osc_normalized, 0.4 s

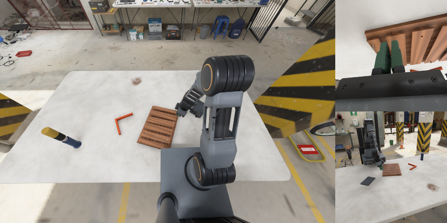R 425 73 72, 7 25 -97, -95 32 1, 6. Base. Camera 10 164 733, 55 -2 -83, -3 -100 0

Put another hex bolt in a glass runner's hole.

[-0.022, 0.085, -0.141, 0.116, -0.080, 0.035, 1.00, 0.000, 0.000, 0.000]
